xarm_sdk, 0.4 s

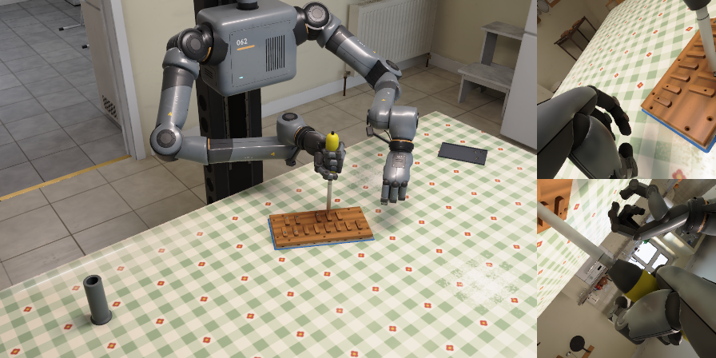R 622 -92 201, 84 -55 -2, 54 84 -2, 0, tips 38 58 105, 24 37 71, 6 36 70, -12 32 64. L 660 79 70, 0 0 -100, -72 70 0, 1, tips 17 -34 107, 25 -59 109, 6 -44 75, -13 -40 66. Base. Camera 1553 -823 950, -72 43 -55, 52 86 -2
right.set_servo_cartesian([622.3, -92.4, 200.5, -147.0, 88.4, 180.0])
right.set_gripper_position(0)
right.move_thumb(37.9, 57.7, 105.1)
right.move_index(24.0, 36.5, 70.7)
right.move_middle(5.6, 35.6, 69.9)
right.move_ring(-12.4, 32.3, 63.7)
left.set_servo_cartesian([659.6, 79.1, 70.5, -179.9, 0.0, -134.2])
left.set_gripper_position(12)
left.move_thumb(17.0, -33.6, 107.3)
left.move_index(25.1, -59.2, 108.6)
left.move_middle(5.6, -43.9, 74.8)
left.move_ring(-13.1, -40.0, 66.4)
base.move(0.0, 0.0, 0.0)

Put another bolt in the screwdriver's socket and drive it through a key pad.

right.set_servo_cartesian([621.8, -92.9, 198.4, -154.5, 88.1, 172.5])
right.move_thumb(37.0, 61.7, 103.2)
right.move_index(23.0, 44.5, 56.7)
right.move_middle(7.6, 45.6, 56.9)
right.move_ring(-11.5, 44.3, 53.8)
left.set_servo_cartesian([659.2, 79.1, 70.8, -179.9, 0.0, -134.2])
left.set_gripper_position(14)
left.move_thumb(16.9, -33.5, 107.3)
left.move_index(25.5, -59.2, 108.6)
left.move_middle(5.6, -43.9, 74.0)
left.move_ring(-13.3, -40.0, 66.5)
